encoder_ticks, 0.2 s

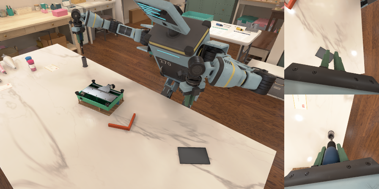R joints 137 93 -79 62 -105 112 -145, 306 -775 239, 0 -2 -100, -94 -35 0, 34. L joints 132 65 -83 120 -77 102 -63, 425 306 228, 0 0 -100, -86 50 0, 15. Torso joints 355. Base. Camera 1126 597 827, -61 -52 -60, -65 76 1
3602,3107,1148,2750,853,3326,402,34,3550,2787,1109,3415,1174,3214,1329,15,355,0,0,2048

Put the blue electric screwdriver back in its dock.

3587,3117,1135,2761,871,3304,409,0,3550,2787,1109,3416,1174,3214,1329,15,355,0,0,2048
